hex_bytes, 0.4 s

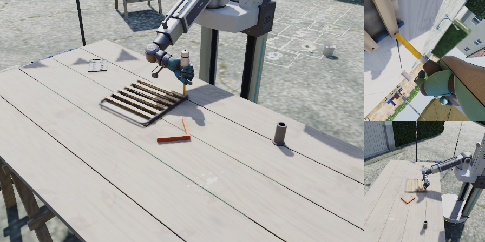R 43 720 1374, 36 12 -92, 89 23 38, 0, tips 36 65 102, 19 31 75, 5 29 74, -8 25 73, -21 28 73. Base. Camera 853, 1 56 83, 100 -1 0

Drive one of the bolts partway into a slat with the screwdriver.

7FA806801800800800FFF800800800800800800800800800800800800800800800800800800
